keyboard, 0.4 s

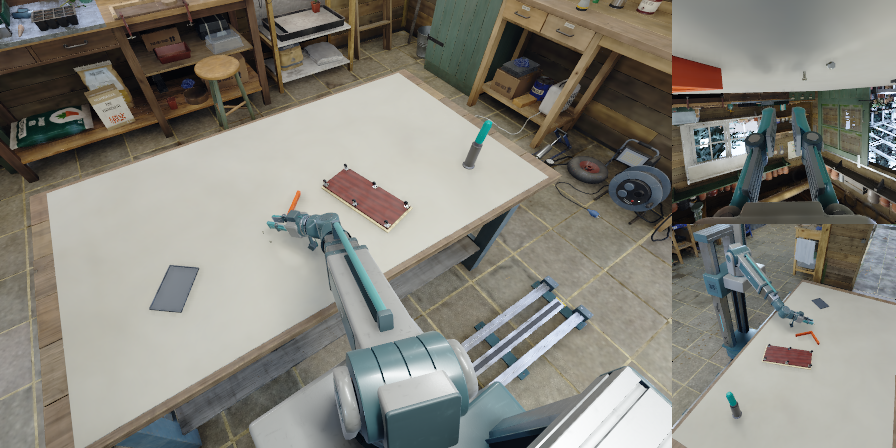R -202 845 655, -80 42 42, -47 -1 -88, 17. Base. Camera 902, 0 79 61, 100 0 0

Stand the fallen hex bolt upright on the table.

> a3 f19 s30 i1 e4 j1
